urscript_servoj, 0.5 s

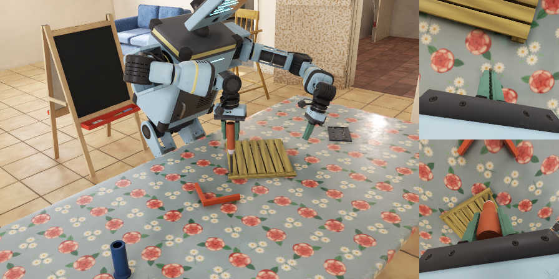R joints 141 44 -116 111 -77 74 122, 473 -208 172, 0 1 -100, -86 -50 0, 34. L joints 98 41 -80 83 -83 79 -93, 539 195 46, -15 -34 -93, -76 64 -11, 3. Torso joints 392. Base. Camera 1414 -1212 810, -66 62 -43, 70 71 -4
servoj([2.4596, 0.7629, -2.0269, 1.9460, -1.3481, 1.2988, 2.1271]) # right
rq_move(176) # right
servoj([1.7085, 0.7108, -1.3982, 1.4483, -1.4549, 1.3778, -1.6196]) # left
rq_move(249) # left
set_torso([0.392])
set_base([0.000, 0.000, 0.0000])

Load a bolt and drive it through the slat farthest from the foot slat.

servoj([2.4529, 0.7624, -2.0315, 1.9458, -1.3543, 1.2924, 2.1283]) # right
rq_move(255) # right
servoj([1.6193, 0.5469, -1.3324, 1.4288, -1.3290, 1.2873, -1.3845]) # left
rq_move(242) # left
